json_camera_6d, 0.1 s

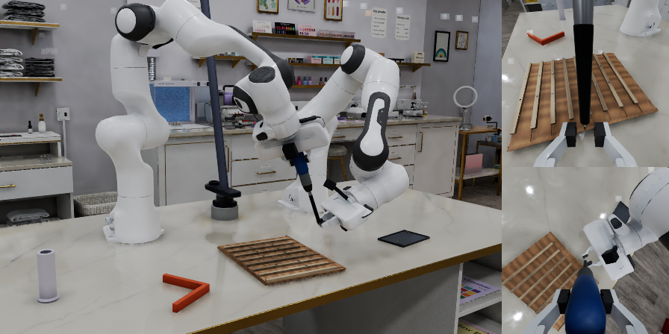R 135 -20 1428, 38 75 54, 91 -22 -34, 34. L 209 162 1480, -87 48 -12, -22 -17 96, 20. Camera 509, 1 -98 -17
{"right": {"position": [0.135, -0.020, 1.428], "rotation": [0.135, -0.621, 0.772, 0.914, -0.222, -0.339], "gripper": 0.034}, "left": {"position": [0.209, 0.162, 1.480], "rotation": [-0.441, -0.860, -0.255, -0.224, -0.170, 0.960], "gripper": 0.020}}

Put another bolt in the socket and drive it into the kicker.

{"right": {"position": [0.132, -0.021, 1.426], "rotation": [0.134, -0.621, 0.772, 0.914, -0.223, -0.339], "gripper": 0.000}, "left": {"position": [0.217, 0.158, 1.481], "rotation": [-0.441, -0.860, -0.257, -0.225, -0.171, 0.959], "gripper": 0.020}}
